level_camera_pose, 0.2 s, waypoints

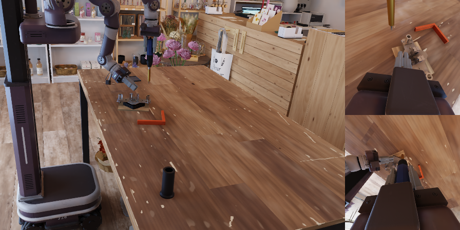R -87 373 1657, 1 100 5, 99 0 -16, 35. L -163 581 1650, 76 54 -35, -42 1 -91, 3. Base. Camera 1426, 3 40 91, 100 -7 0
R478593664501600505599500484035 L459645663576554465458501409003 B500500500

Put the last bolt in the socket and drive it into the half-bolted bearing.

R479598656501600504599500484024 L459650660573558463455500411007
